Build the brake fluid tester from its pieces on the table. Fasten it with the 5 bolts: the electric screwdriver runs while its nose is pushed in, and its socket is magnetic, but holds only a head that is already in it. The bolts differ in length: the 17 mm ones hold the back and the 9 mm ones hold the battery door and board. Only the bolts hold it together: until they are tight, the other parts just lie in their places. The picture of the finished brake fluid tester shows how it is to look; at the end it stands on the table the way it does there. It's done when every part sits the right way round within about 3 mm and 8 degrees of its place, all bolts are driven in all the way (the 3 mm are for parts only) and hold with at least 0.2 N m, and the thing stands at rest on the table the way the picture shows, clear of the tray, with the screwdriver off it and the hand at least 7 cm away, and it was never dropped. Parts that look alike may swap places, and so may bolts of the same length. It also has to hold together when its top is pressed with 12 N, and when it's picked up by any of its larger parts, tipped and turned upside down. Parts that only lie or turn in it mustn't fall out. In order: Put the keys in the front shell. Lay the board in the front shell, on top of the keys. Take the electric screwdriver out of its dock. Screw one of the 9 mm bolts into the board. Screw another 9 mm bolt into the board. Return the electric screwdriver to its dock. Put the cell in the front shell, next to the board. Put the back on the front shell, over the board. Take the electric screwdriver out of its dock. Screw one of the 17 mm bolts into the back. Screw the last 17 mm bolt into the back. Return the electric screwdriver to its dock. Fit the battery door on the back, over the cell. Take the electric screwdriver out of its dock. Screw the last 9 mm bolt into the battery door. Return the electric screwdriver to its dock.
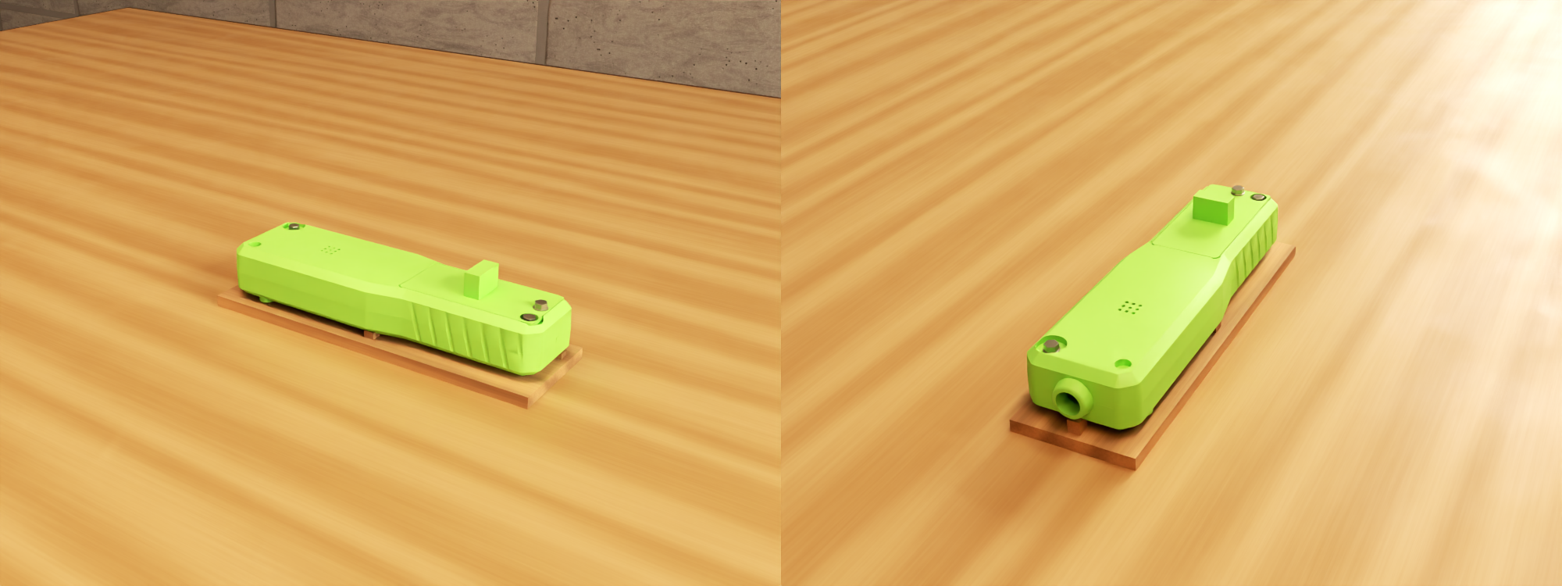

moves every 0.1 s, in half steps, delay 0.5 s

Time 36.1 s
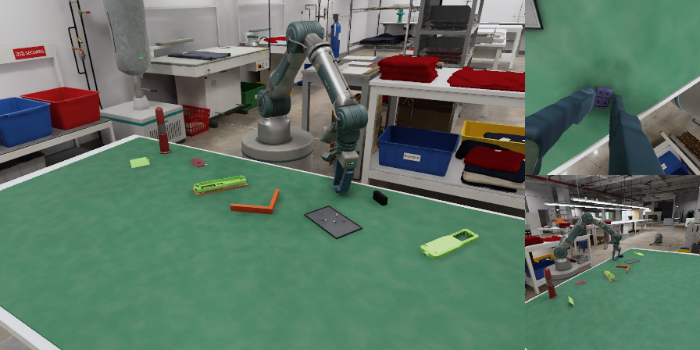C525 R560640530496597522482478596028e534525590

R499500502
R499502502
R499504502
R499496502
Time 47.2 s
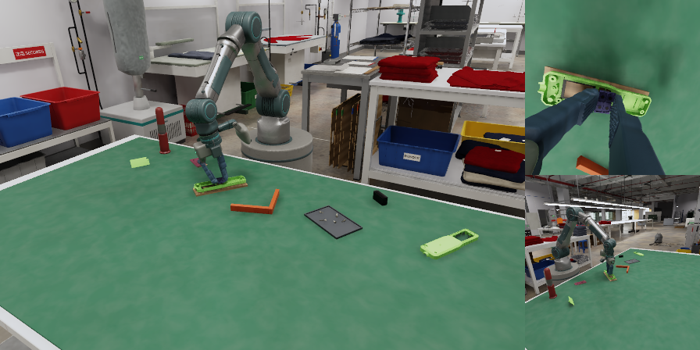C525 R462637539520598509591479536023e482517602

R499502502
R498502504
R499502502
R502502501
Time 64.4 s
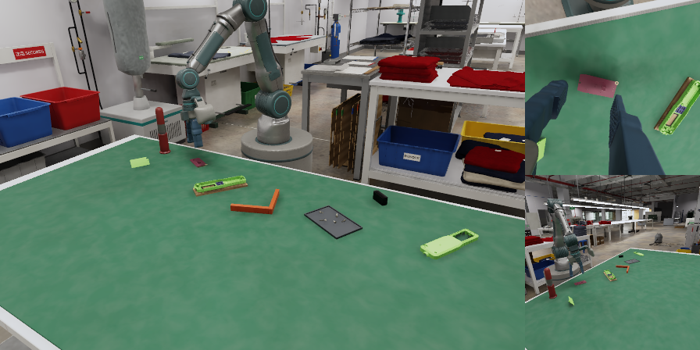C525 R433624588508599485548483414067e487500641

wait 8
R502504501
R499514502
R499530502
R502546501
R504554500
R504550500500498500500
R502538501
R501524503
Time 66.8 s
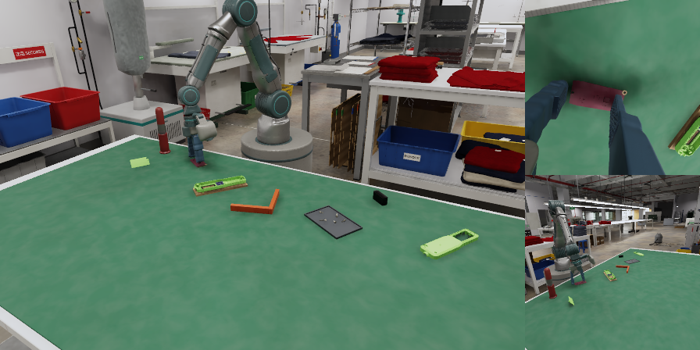C525 R433640588509599485549483414067e478504634

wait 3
R502500501
R501504503
R501508503
R501508503499500502500
R502504501
R502502501
R500502500
R500502500
R500502500
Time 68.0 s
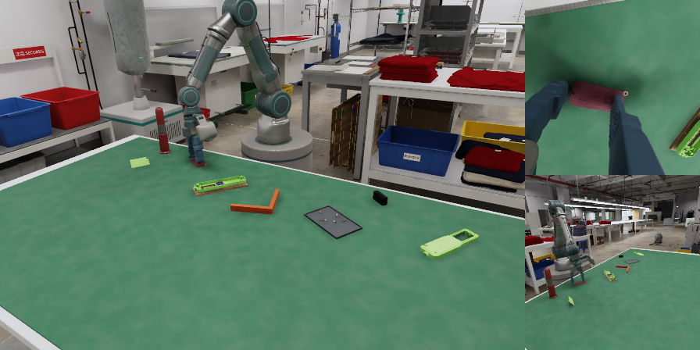C525 R433641588509599485549483414067e477505634

R502498501
hold
hold
hold
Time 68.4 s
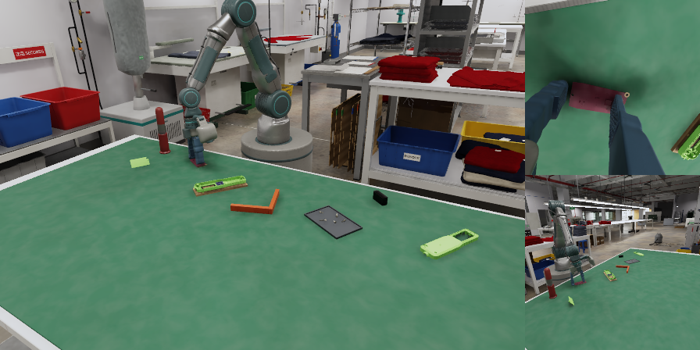C525 R433642588508599485549483415067e476505633

hold
hold
hold
hold
R500500500
R500502500500500500490
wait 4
R503496499
R503488499
R502472501
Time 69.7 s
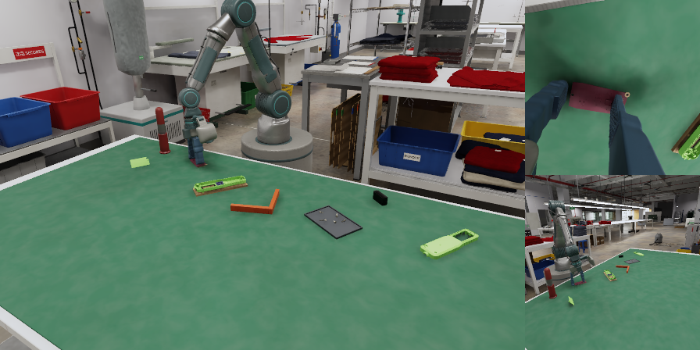C525 R433642588508599485549483415062e476505633

R503458503
R501458503
R502468501
R503482499
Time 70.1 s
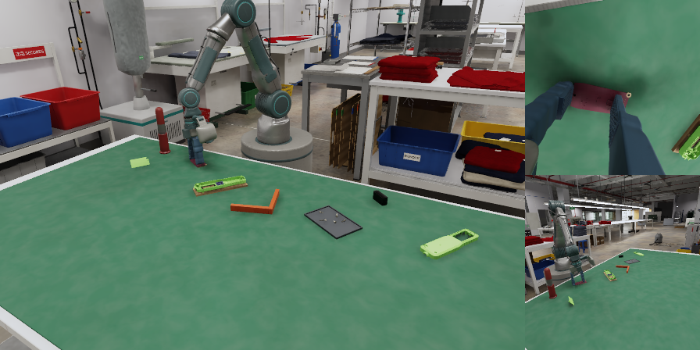C525 R433641588508599485549483414060e477505633

R503490499
R502496501
hold
hold
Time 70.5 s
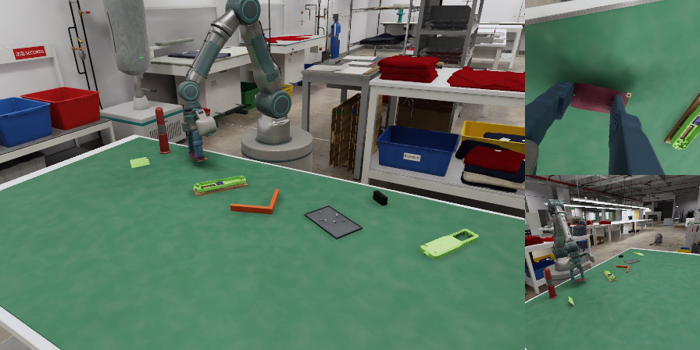C525 R433634589508599485549483414060e481502637

hold
hold
hold
hold
hold
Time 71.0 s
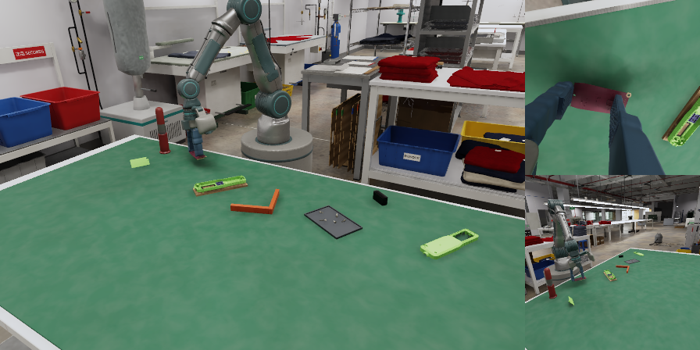C525 R433633588508599485549483415060e482502637

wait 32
R502494501
R501472498500504500500
R503448493500508500500
R509436480500520500500
R514442467500530500500
R515458459500536500500
R514472456500538500500
R514484456500538500500
R514490456498538499500
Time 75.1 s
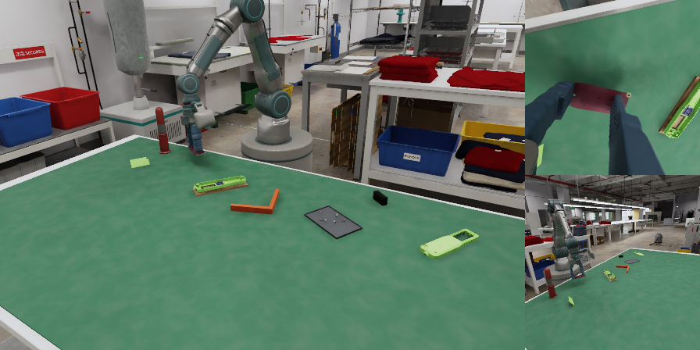C525 R433625587507599485543483411060e487500640

R513496458498538499500
R513496458498540499500
R514498456500540500500
R513498458499538502500
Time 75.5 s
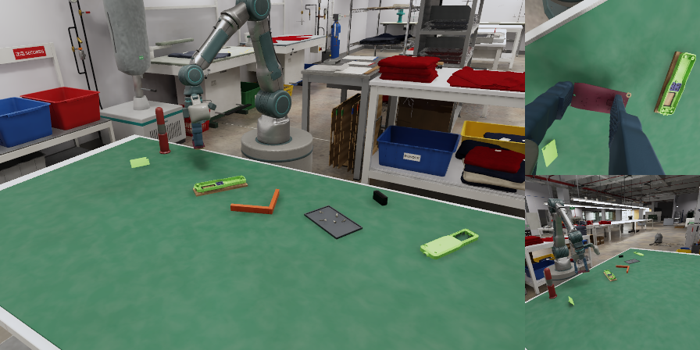C525 R436619578503599484518484403060e491500640

R515498459497538501500
R515498459498538499500
R513498458500538500500
R512498457500538500500
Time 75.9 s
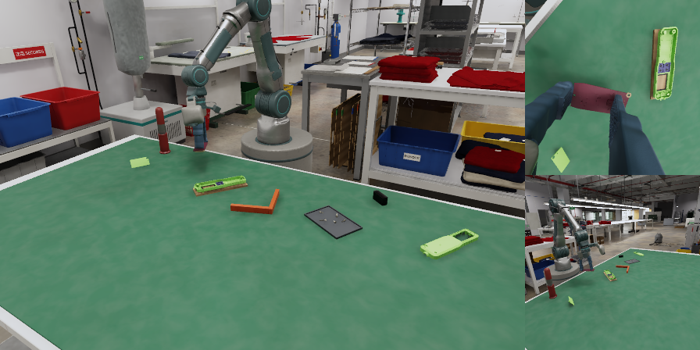C525 R438619569499599484491484402060e491500637

R513496458497538501500
R513496458497540501500
R513496458500540500500
R513496460500538500500
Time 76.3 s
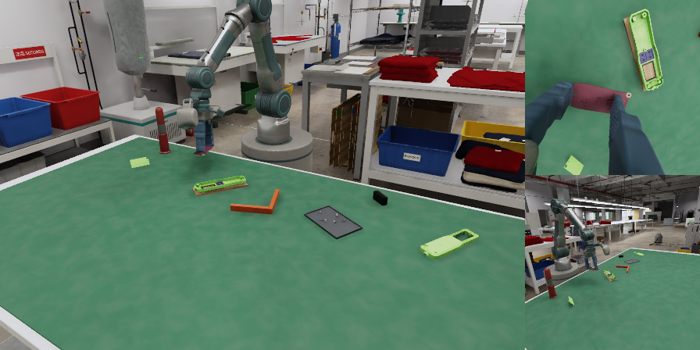C525 R441619560494599485465484408060e491501633

R512500462498538499500
R512502462497538501500
R513512460499538502500
R513518458499538502500
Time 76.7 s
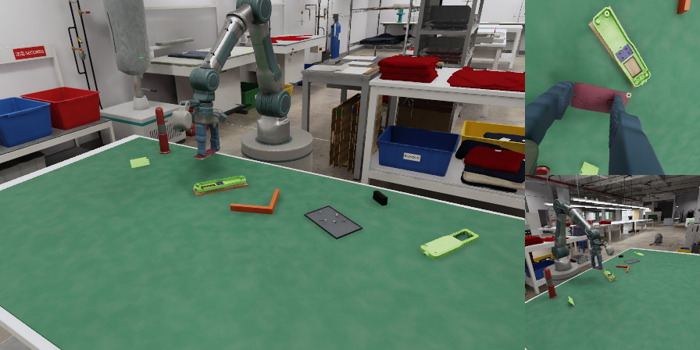C525 R443619551490599487441483421060e491502627

R513530460500536500500
R511540463498534499500
R509550473498526499500
R509552484498516499500
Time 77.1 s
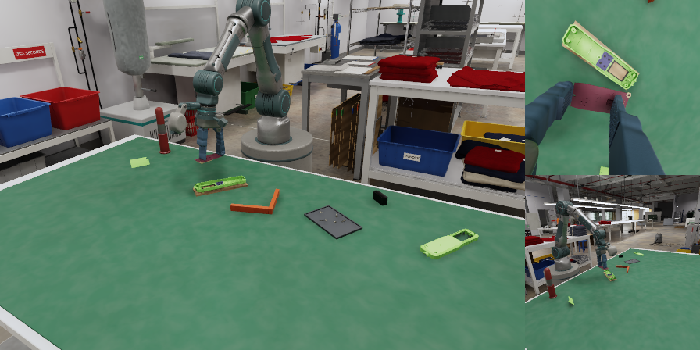C525 R446620543486598489422482440060e491505621

R505542493500508500500
R502528501
R499512502
hold
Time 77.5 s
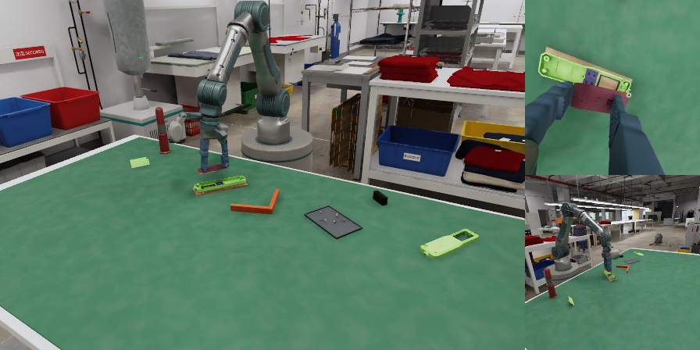C525 R448628535484598493410483460060e489509611

hold
hold
hold
hold
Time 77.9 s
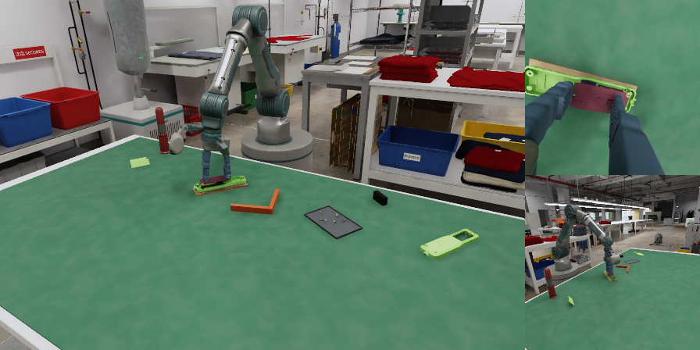C525 R448635534484598494408483464060e488512607

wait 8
R500502500
R501506498
R501508498
R500506500
R499504502499500502500
hold
hold
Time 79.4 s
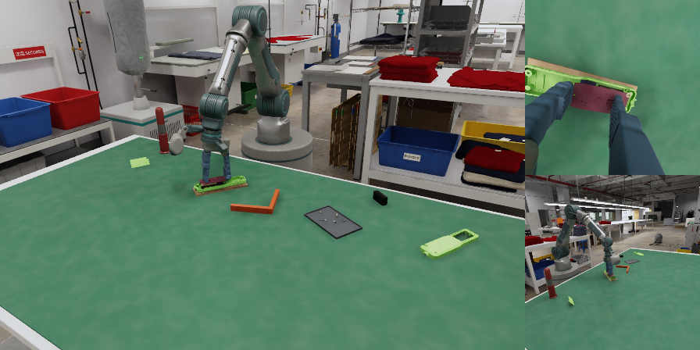C525 R448636534484598493409483463060e488512606

hold
hold
hold
hold
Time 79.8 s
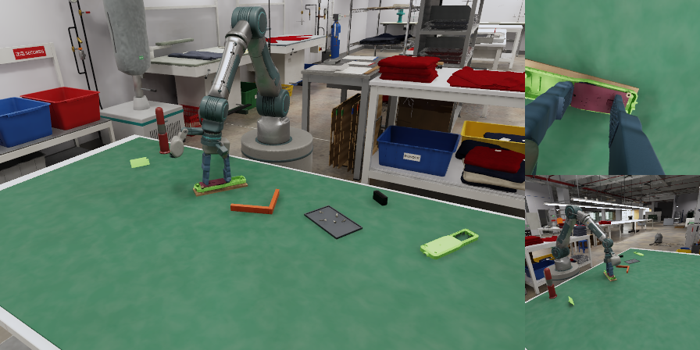C525 R448637533483598493409482464060e487513605

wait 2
R501498503500502500500
R502498501
R502498501500502500500
hold
R500498504
R500498504500498500500
hold
R501498503
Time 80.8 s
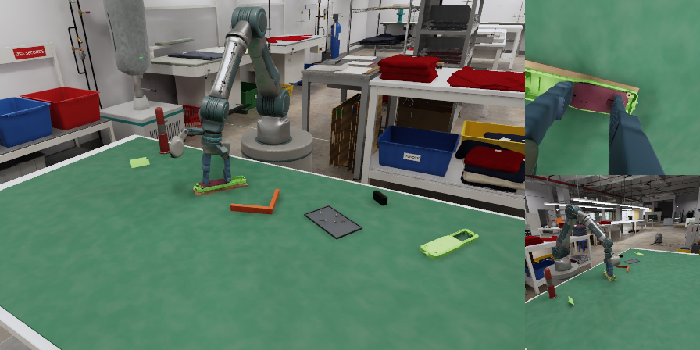C525 R448637533483598494408482464060e488513605

R503498503
R504498502
hold
R500498500
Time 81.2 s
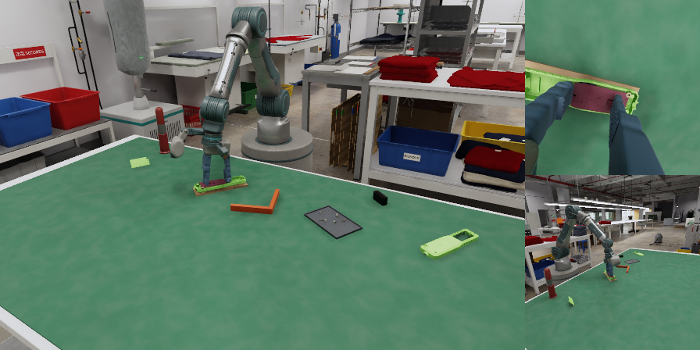C525 R448637534483598494408482464060e488513605

hold
hold
hold
hold
hold
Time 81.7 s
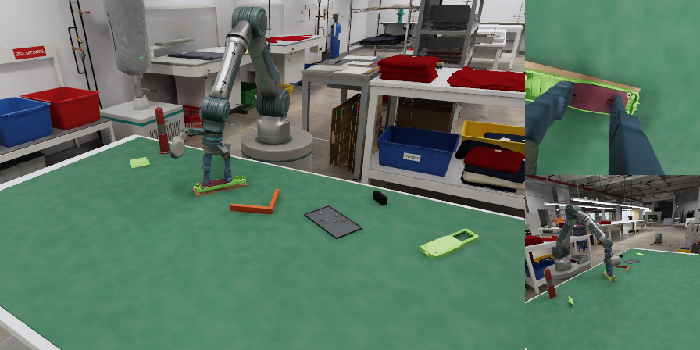C525 R449638534483598494408482464060e488513605

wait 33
R499494502
R500486500
R500480500
R500478500
R499482502
hold
hold
hold
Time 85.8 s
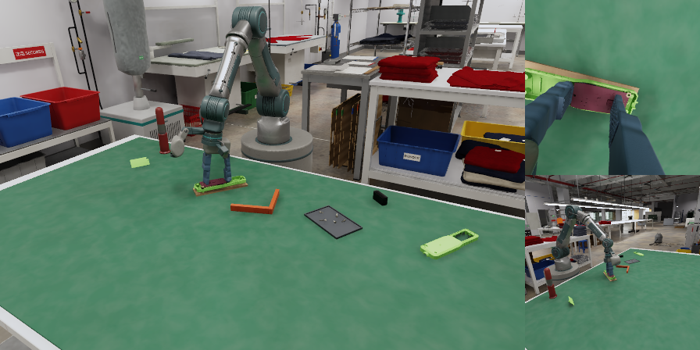C525 R449636533483598494408482464060e488512606

hold
hold
hold
hold
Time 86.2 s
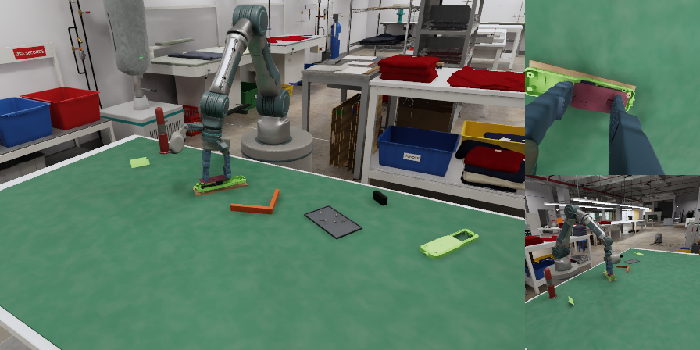C525 R448634533483598494408482464060e488512607

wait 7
R499504502
R498510504
R500514504
R500510504
hold
hold
hold
hold
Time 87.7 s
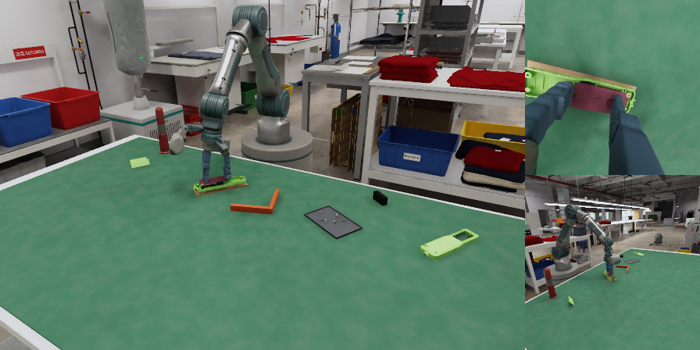C525 R448636534483598494408482464060e488512606

hold
hold
hold
R500498500
hold
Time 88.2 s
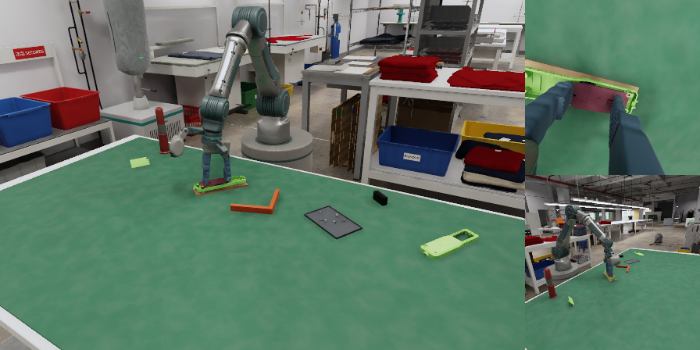C525 R448637534483598494408482464060e488513606

R502500501500502500500
R502498501
R501498503
hold
R500498504
R500498504500498500500
R501498503
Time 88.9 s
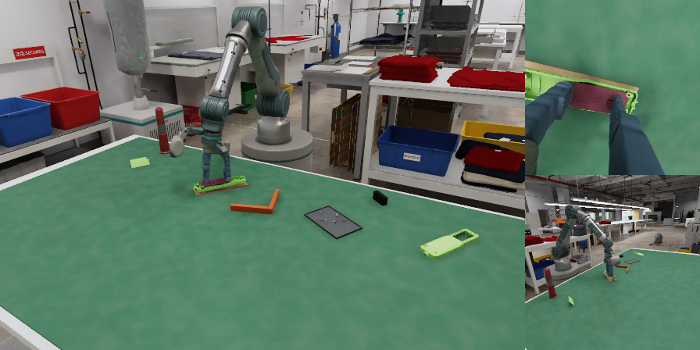C525 R448637534483598494408482465060e488513605

hold
R504498502
R504498502
R502498501
hold
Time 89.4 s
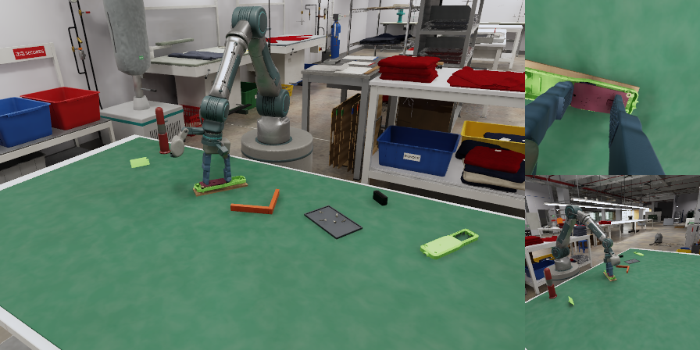C525 R448637534483598494408482464060e488513606

hold
hold
hold
hold
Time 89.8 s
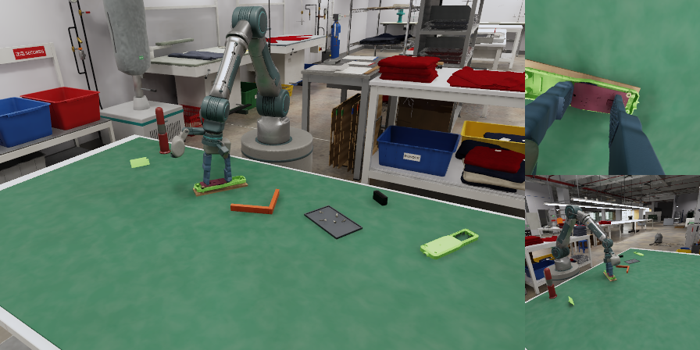C525 R449637534483598494408482464060e488513606

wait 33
R500492500
R500484500
R500478500
R499480502498498499500
R499486502
R499494502500498500500
hold
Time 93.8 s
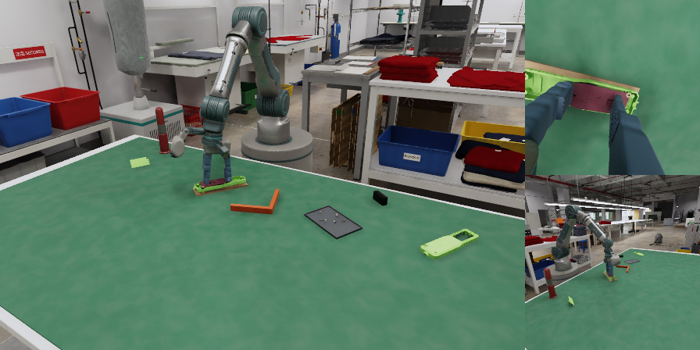C525 R449636534483598494408482464060e488512606

hold
R501496503
hold
hold
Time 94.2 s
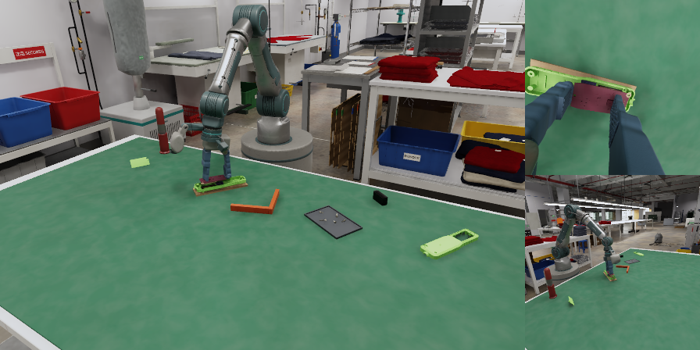C525 R448634534484598493409482463060e488512607

hold
hold
hold
hold
hold
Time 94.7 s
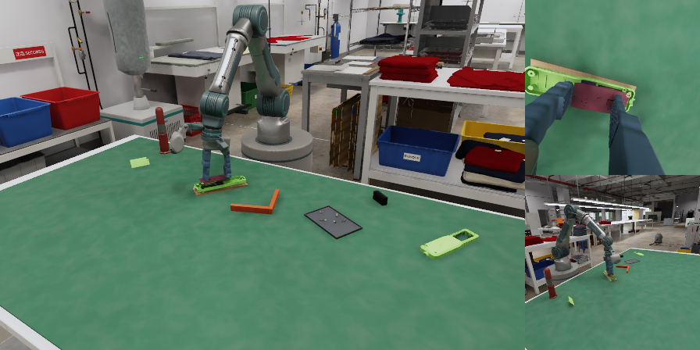C525 R449634534484598493409482463060e488512607

hold
R499500502
R499506502
R498510504
R498512504
R498508504
R499504502
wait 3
